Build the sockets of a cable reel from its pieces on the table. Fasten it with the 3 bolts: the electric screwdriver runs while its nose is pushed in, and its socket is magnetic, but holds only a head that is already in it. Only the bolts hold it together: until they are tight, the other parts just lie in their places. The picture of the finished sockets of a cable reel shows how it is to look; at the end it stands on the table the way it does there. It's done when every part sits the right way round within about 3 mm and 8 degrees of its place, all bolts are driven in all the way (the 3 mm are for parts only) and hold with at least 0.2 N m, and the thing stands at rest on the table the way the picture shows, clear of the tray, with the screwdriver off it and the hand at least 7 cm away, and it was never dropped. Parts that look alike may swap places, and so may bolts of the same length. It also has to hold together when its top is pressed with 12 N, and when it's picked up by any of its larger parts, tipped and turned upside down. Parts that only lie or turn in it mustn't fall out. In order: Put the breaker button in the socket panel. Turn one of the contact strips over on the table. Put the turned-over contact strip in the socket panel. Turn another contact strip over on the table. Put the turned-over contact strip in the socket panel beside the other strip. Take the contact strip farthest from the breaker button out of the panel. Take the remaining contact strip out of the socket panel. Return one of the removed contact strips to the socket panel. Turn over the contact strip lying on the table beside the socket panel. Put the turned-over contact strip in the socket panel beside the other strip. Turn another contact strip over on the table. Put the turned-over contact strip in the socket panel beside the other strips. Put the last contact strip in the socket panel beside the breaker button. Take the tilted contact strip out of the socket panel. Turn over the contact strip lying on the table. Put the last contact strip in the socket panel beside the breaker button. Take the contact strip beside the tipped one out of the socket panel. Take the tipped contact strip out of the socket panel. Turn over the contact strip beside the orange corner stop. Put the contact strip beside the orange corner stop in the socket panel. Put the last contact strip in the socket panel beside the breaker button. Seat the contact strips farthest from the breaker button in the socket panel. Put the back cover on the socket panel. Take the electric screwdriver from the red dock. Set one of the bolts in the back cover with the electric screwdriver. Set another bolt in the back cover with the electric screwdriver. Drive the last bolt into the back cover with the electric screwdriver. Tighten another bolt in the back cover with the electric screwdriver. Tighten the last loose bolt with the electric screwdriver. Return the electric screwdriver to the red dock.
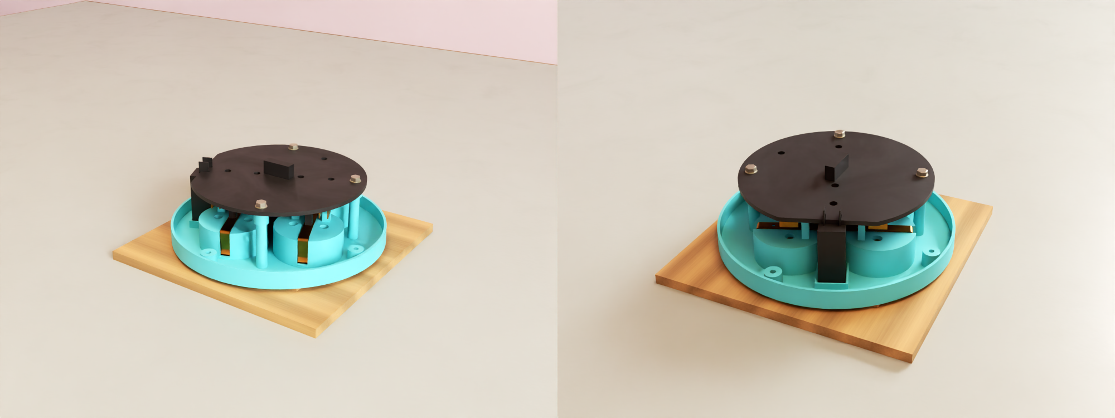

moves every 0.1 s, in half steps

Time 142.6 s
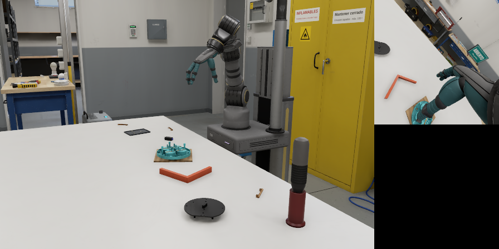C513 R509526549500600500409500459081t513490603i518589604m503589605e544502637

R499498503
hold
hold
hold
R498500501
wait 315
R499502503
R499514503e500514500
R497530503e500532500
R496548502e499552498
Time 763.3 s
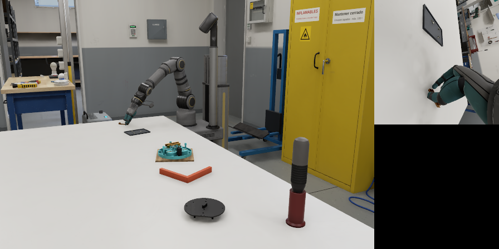C513 R412602716461591516468503405004t513528604i513551605m506537562e480526792

Rt500506498i501493498m500500498
Rt500506498i501493498m500500497
hold
Rm500500497
hold
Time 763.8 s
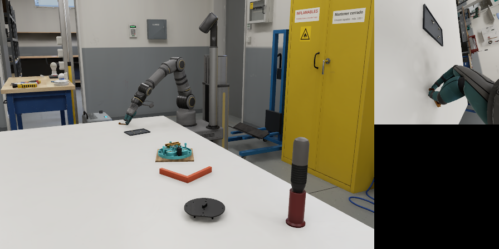C513 R412602717461591516468503405000t513531603i514547604m506537558e480526791

Rm500500497
hold
Rm500500497
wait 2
Rt501503499
hold
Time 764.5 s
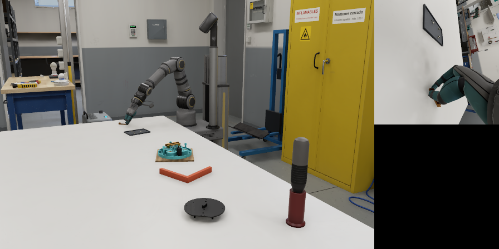C513 R412602717461591516468503405000t513531603i514547604m506537554e480526791

Rm500501500
hold
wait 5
R498494501498502496500
R496484502497502486500
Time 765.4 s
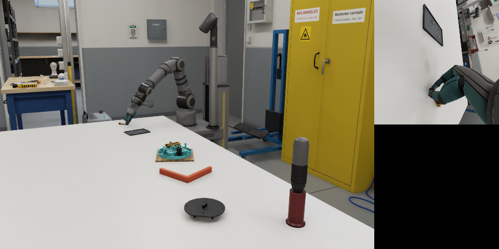C513 R412602716461591516468503405000t513532603i514547604m506538554e480526792

R494468502493502473500
R491452506486500456500
R491442504483498442500
R493442503477498434500
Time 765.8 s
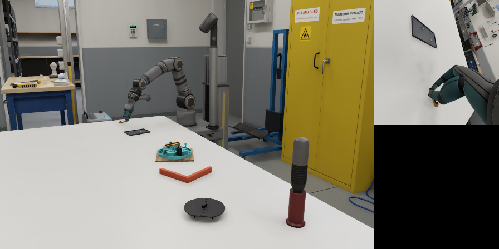C513 R411596717481598511468504406000t513532603i514547604m506538554e477526794

R492450501477498427500
R491464504475498424500
R489480505475498424500
R490490506475498424500t500502500
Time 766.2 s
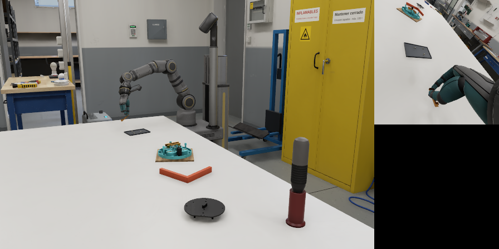C513 R412590717523597498471505405000t513532603i514547604m506538554e465531794

R490496506475500424500
R490498506475500424500
R490504506477500427500t500504499i500497499
R491508506481500437500
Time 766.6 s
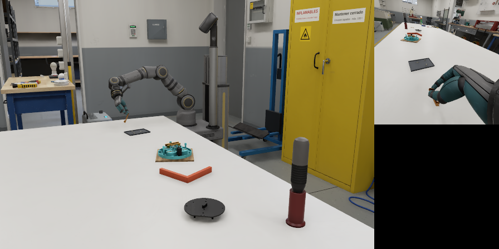C513 R411589717561578487473505404000t513532604i514546604m506538554e452540793

R495512504485500452500
R497516503492500471500i500496499
R499518503
R502514504i501496499
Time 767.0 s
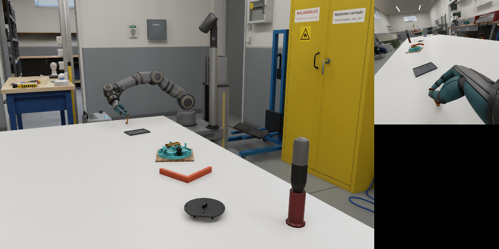C513 R411591717576562483474505404000t513532604i514546604m506538554e445547793

R499510503499500498500
R490506506
R481504508
R474504511
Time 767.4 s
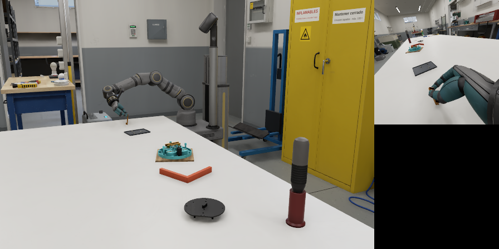C513 R410592718577561482474505403000t513533603i514545604m506538554e444548793

R472504511502500504500t500503499
R472502511503500512500
R474502511505500517500
R474502511507500523500
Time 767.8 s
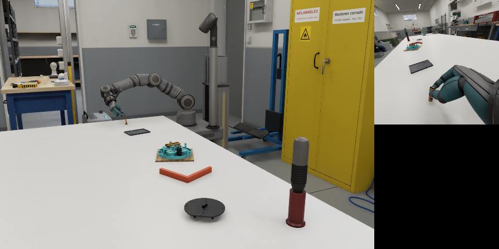C513 R406593720575564483474505404000t513534603i514544604m506538554e443550793

R473504509507500523500
R475506508510500524500
R477510507510500524500t501501500
R479514506508500525500
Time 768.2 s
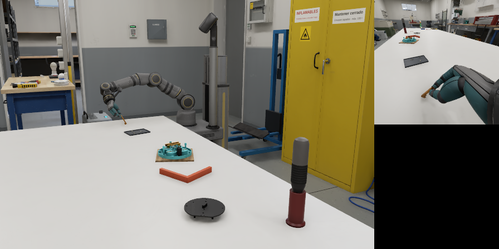C513 R401594721564575487473506404000t513534603i515544604m506538554e444550792

R481518508508500525500
R485520506507500523500
R487520505507500523500t500502500
R491522504507500523500
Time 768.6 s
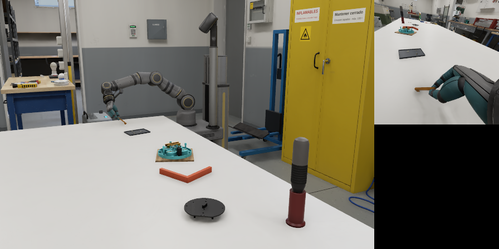C513 R398598722554584490473506404000t513534603i515544604m506538554e445548792

R493524503505502522500i500498499
R494520502499504520500
R497518503495506515500
R499512503t501503499i500498500
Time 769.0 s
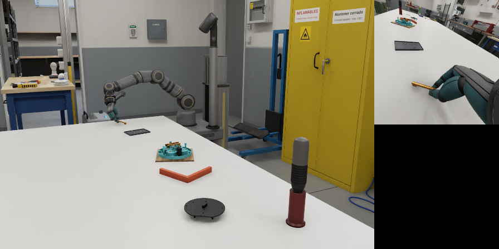C513 R396602722543590490470503405000t513534604i514543603m506538554e448544793

R501508502497502503500t500501499i500499500
Rt500501500i500500499
Rt500499500i500501499
Rt500498500i500502500
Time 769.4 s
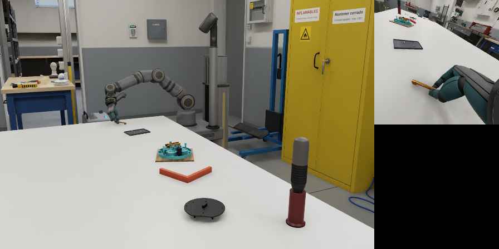C513 R396603723542590488469502405000t513534604i514544603m506538554e448544793

Rt500497500i500503500
Rt500497500i500503500
Rt500495501i499503501m500500502
Rt500495501i499504502m500499503
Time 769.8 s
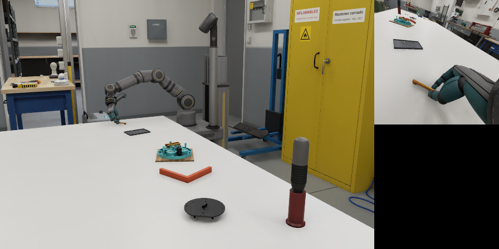C513 R396603723542590488469502405000t513530604i514548604m506538555e448544793

Ri499504502
Rt500496501
Rm500500502
R498500501
Rt499498500i500501500
Rm499500502
Ri500502500
Rm500500501
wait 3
